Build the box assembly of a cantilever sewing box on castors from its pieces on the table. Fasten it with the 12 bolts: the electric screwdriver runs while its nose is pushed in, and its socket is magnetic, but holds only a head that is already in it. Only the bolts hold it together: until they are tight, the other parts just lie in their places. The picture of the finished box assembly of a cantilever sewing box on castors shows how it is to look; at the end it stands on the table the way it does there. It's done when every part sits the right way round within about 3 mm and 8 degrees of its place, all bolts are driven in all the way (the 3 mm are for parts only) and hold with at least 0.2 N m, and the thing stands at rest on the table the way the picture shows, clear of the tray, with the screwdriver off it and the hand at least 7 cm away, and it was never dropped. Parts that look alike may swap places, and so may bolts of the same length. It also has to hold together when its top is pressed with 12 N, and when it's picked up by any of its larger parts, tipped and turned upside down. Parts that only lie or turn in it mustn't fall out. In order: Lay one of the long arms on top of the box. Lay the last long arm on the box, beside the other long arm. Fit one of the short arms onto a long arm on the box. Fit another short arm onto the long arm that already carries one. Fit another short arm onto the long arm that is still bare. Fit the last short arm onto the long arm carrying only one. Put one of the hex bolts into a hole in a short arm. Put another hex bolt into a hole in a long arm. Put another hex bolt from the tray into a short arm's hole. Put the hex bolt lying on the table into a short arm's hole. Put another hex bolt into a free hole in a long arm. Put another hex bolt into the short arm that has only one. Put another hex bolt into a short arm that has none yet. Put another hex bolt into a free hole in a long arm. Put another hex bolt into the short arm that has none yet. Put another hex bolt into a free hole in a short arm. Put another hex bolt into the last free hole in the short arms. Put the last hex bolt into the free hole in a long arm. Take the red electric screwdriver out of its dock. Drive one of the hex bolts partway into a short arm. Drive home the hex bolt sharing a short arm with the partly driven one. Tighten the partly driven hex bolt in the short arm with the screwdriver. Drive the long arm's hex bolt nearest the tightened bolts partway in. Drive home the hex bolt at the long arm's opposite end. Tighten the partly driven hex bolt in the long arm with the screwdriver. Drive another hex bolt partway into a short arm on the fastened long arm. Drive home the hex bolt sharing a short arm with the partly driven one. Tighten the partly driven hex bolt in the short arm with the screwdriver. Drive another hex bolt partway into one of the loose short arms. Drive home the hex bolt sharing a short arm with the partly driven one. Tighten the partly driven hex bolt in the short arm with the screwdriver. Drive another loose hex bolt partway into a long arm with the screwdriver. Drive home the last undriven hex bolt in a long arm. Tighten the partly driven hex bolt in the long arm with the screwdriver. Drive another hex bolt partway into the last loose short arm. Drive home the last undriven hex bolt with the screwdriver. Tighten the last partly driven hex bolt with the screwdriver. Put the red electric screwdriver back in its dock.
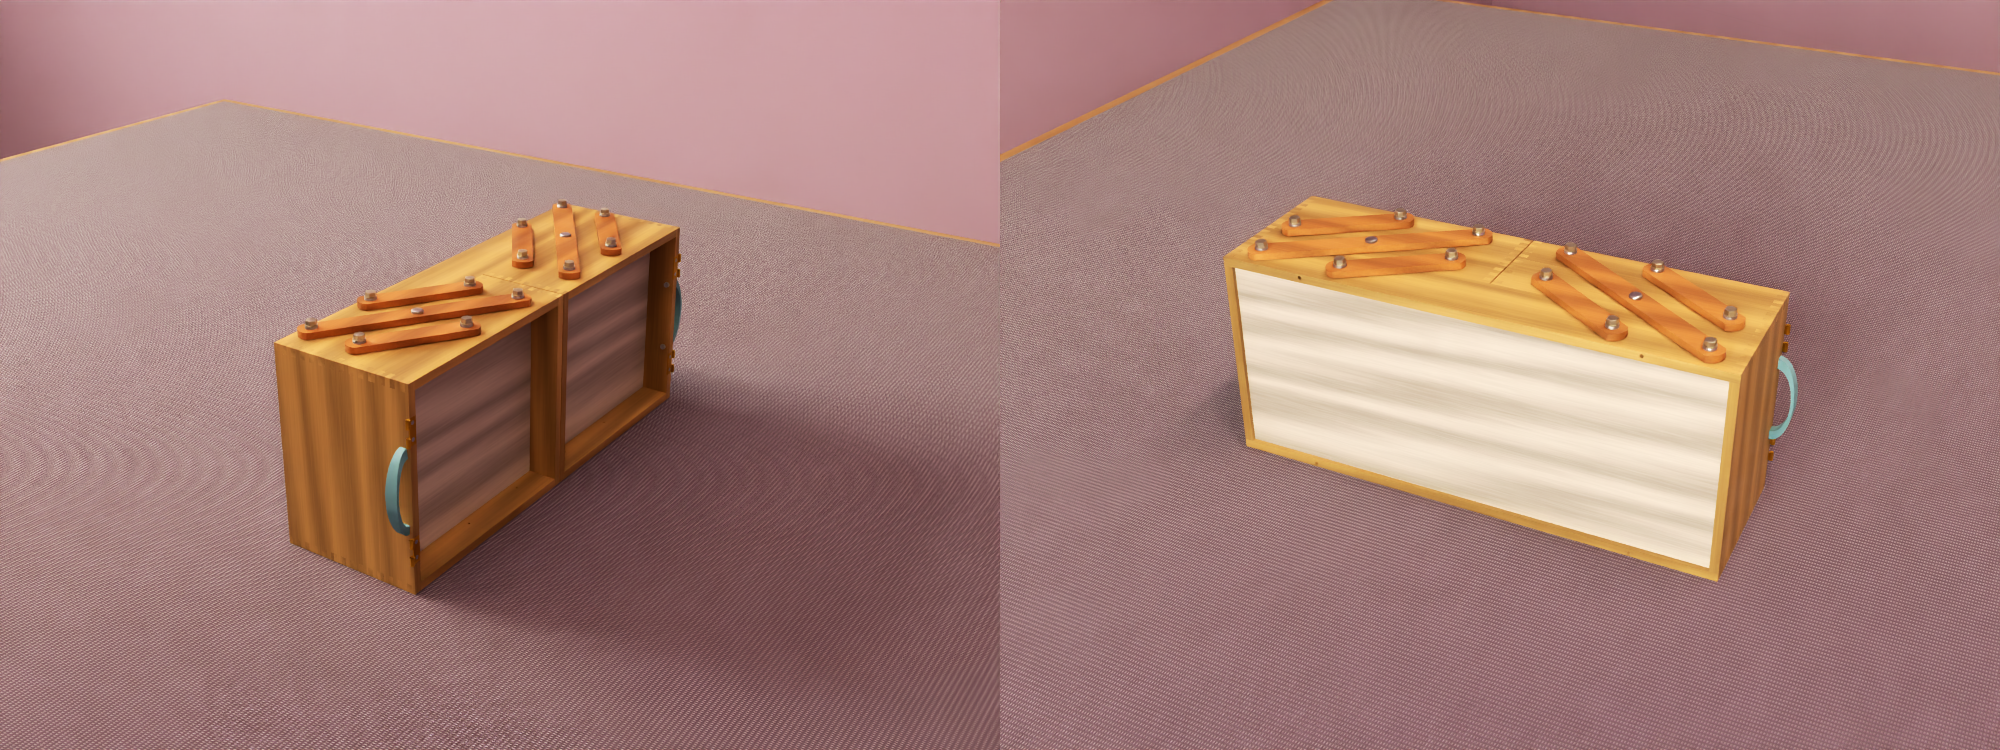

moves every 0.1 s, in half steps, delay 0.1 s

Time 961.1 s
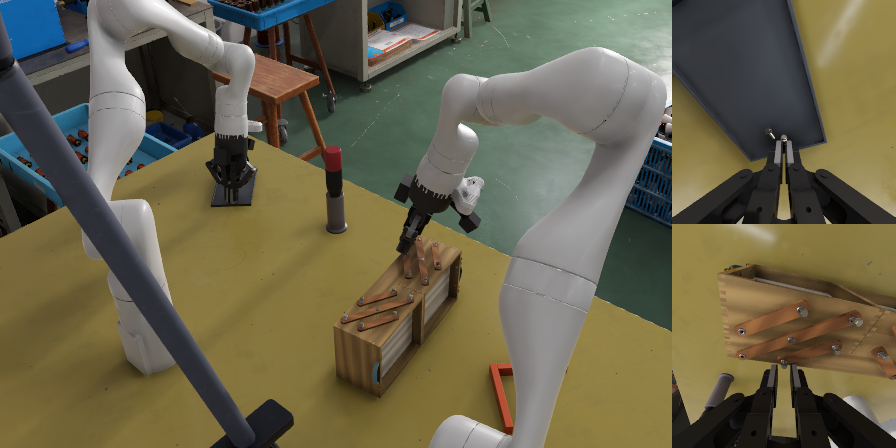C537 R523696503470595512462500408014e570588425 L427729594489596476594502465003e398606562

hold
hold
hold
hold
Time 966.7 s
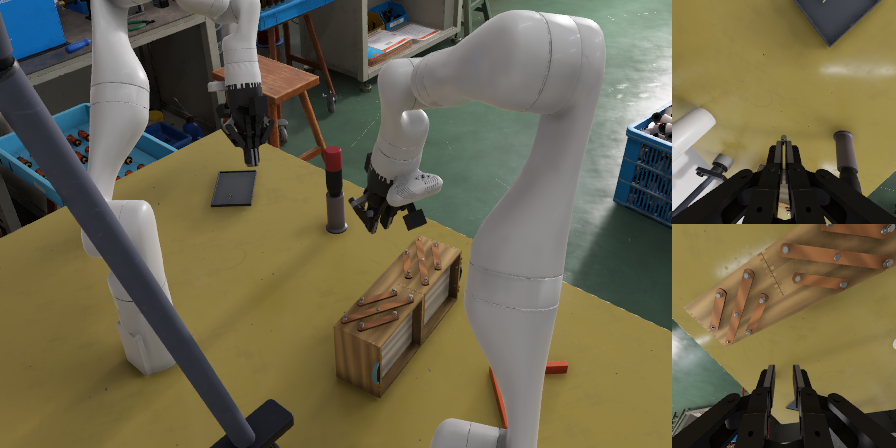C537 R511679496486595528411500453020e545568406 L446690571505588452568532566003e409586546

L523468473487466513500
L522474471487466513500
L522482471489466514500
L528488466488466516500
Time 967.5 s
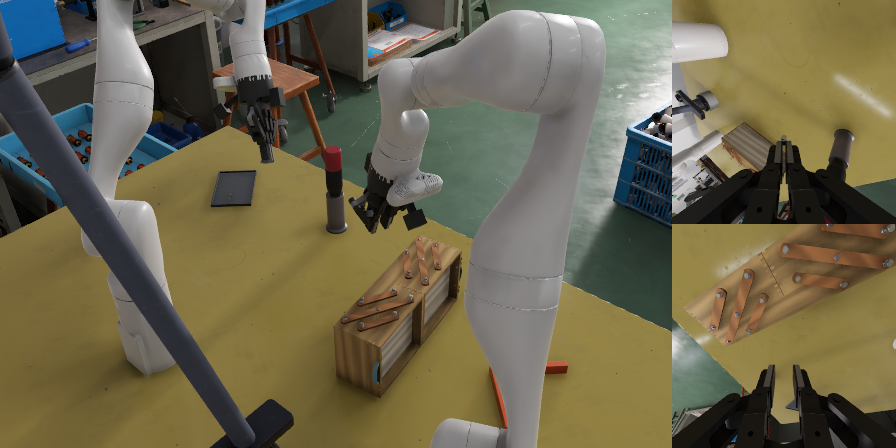C537 R511679496486595529412500453020e545568406 L457682558514580442521555581003e415582541

L530500465486468515500
L532498464485468516500
L532498464484470518500
L532498464487470517500
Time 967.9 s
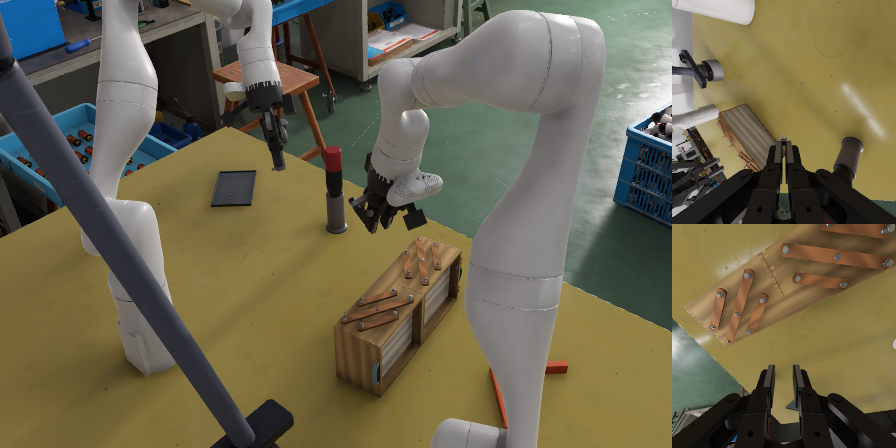C537 R511679496486595529412500453020e545568406 L463682551519576438495564577003e418581539

L530500465487470517500
L532500464484470518500
L530502465484470518500
L531502463484470518500
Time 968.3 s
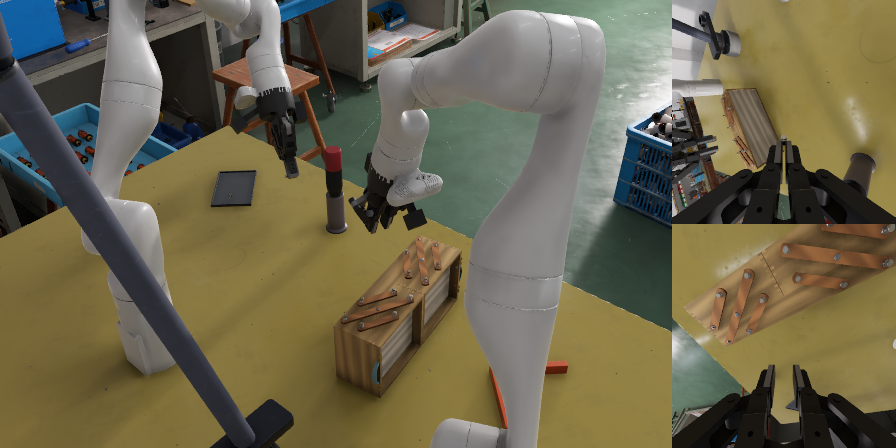C537 R511679496486595529412500453020e545568406 L470681543522572435470569566003e422580537

L531500463484472521500
L531498463484472521500
L532498464483472519500
L532498464483472519500
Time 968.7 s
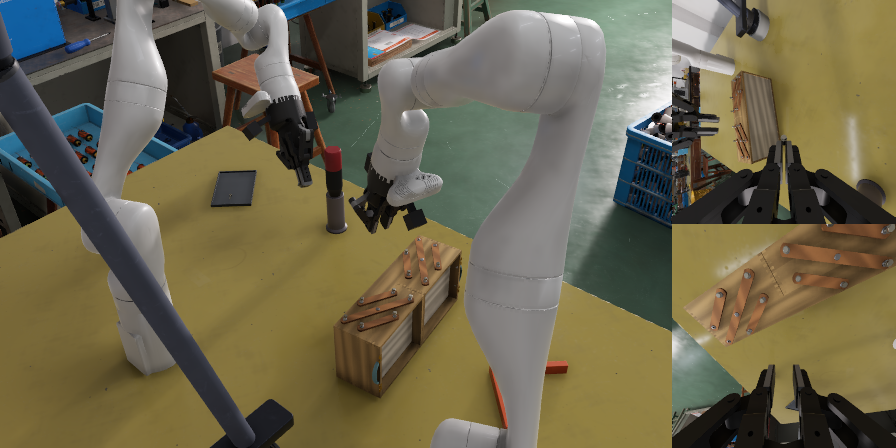C537 R511679496486595529412500453020e545568406 L477681535526568431447570549003e426579535

L531502466483472519500
L531502463483474519500
L530502465481476521500
L531504463481476521500
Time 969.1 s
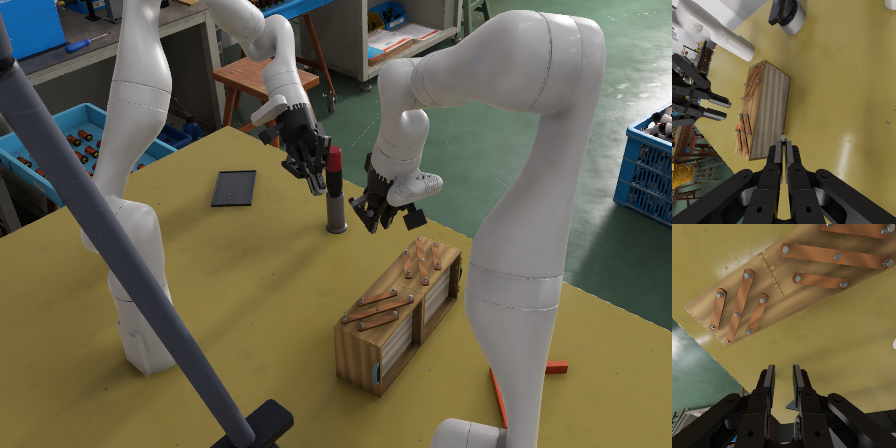C537 R511679496486595529412500453020e545568406 L484681528531563429430566527003e429579534

L528506466481474521500
L530506465481476521500
L530508465481476521500
L530508465480476523500
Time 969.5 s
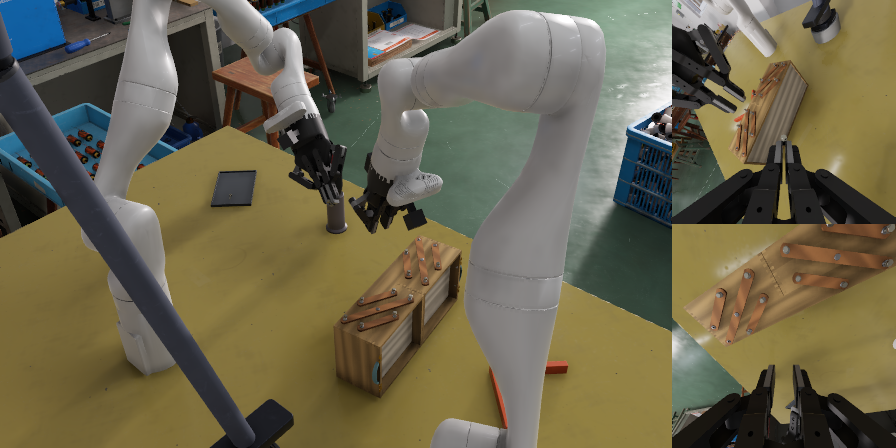C537 R511679496486595529412500453020e545568406 L490683521534558426417556505003e434580534

L528508466480476523500
L530508465480478523500
L531508463479478524500
L531508463479478524500
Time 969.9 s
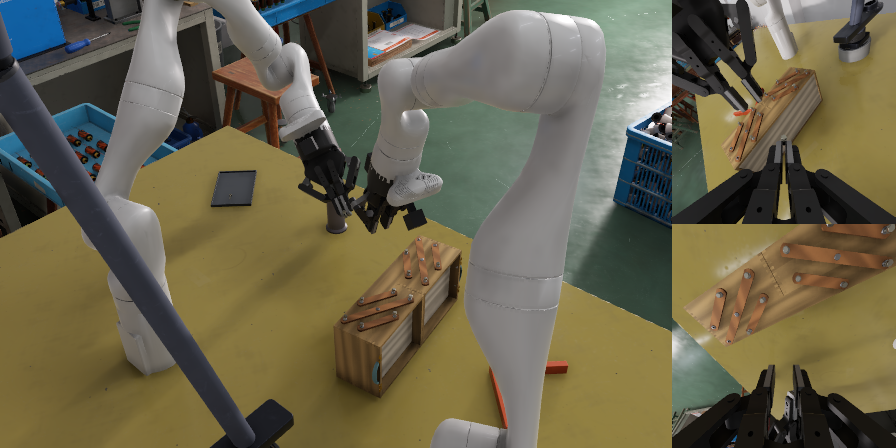C537 R511679496486595529412500453020e545568406 L497684514538553424410540483003e439581533

L532508464479478524500
L531508466477480523500
L530510465477480523500
L526510469481482521500
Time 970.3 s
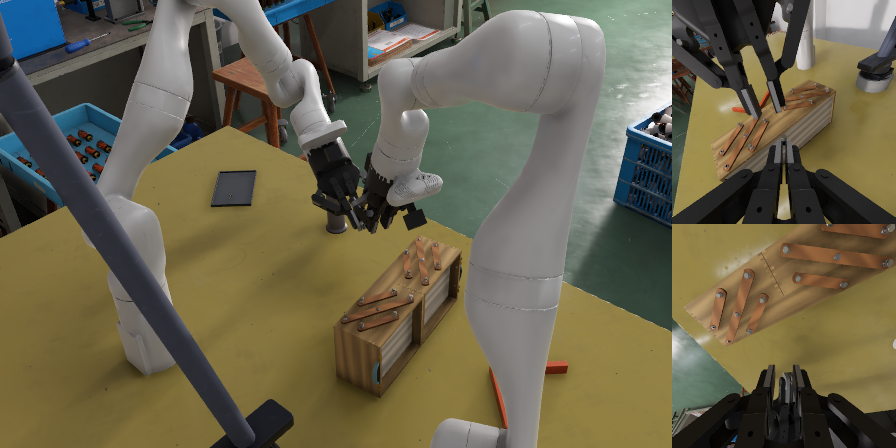C537 R511679496486595529412500453020e545568406 L504686506541548422409520465003e444584533

L522508474484484518500
L515504484489488512500
L510502490492494507500
L505500494498498503500
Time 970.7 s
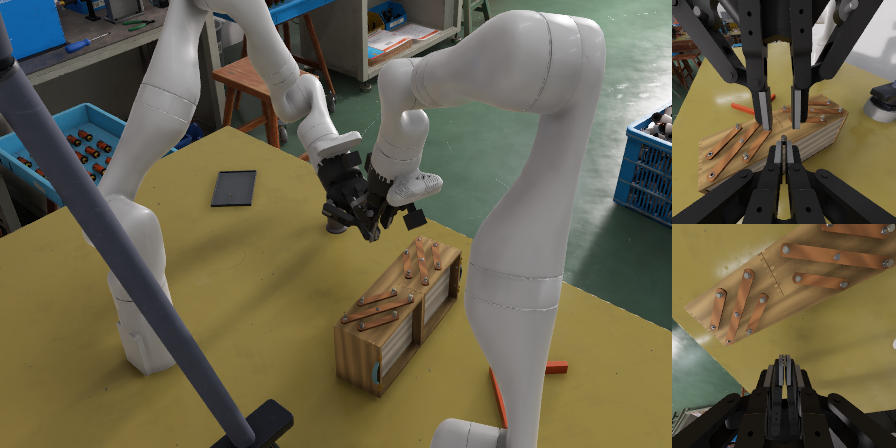C537 R511679496486595529412500453020e545568406 L508688501544544421412503453003e448586534

hold
hold
hold
hold
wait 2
